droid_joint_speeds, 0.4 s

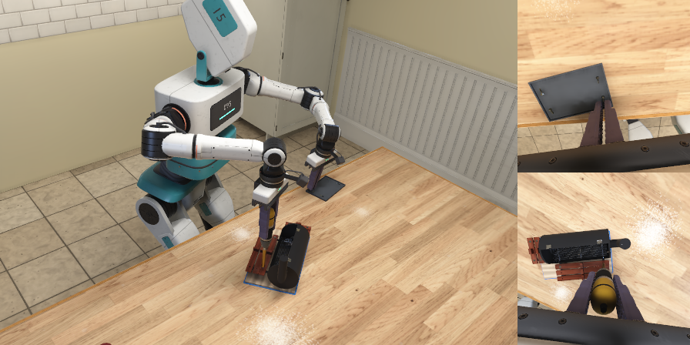R joints 126 51 -123 85 -68 89 28, 500 -347 201, 0 0 -100, 0 -100 0, 36. L joints 75 34 -80 94 -96 100 42, 441 169 28, -17 5 -98, -29 -96 0, 6. Torso joints 278. Base. Camera 935 -1310 1094, -37 75 -55, 88 48 6

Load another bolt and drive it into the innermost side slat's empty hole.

[-0.01, 0.00, 0.00, 0.01, -0.01, -0.02, 0.01, 0.80, -0.02, 0.01, 0.00, 0.01, -0.01, -0.03, -0.02, 0.94, 0.000, 0.000, 0.000, 0.000]
